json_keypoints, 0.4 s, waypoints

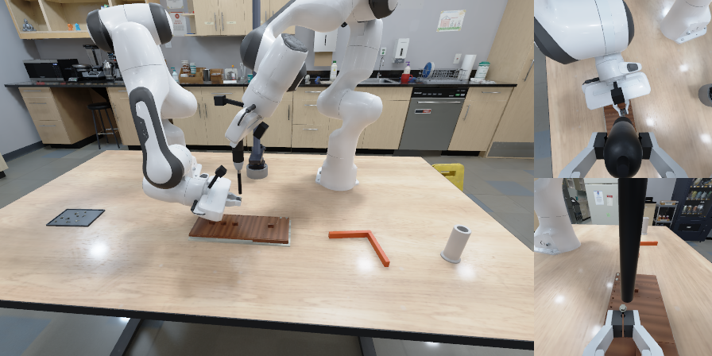R 387 -14 100, -8 97 -23, 100 9 0, 2. L 390 2 305, -10 -53 -84, -98 19 0, 33. Camera 1050 144 532, -88 -8 -46, -9 100 -1
{"right": {"points": [397.2, -129.8, 127.8, 376.5, -14.5, 99.9, 398.1, -12.6, 99.9]}, "left": {"points": [401.5, 65.1, 406.5, 363.8, 6.6, 305.2, 415.9, -3.2, 305.4]}}

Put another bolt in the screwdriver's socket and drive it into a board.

{"right": {"points": [397.1, -129.7, 128.8, 377.0, -14.3, 100.9, 397.3, -12.5, 101.0]}, "left": {"points": [398.7, 64.9, 390.0, 375.7, 3.8, 288.7, 396.7, -0.5, 288.8]}}
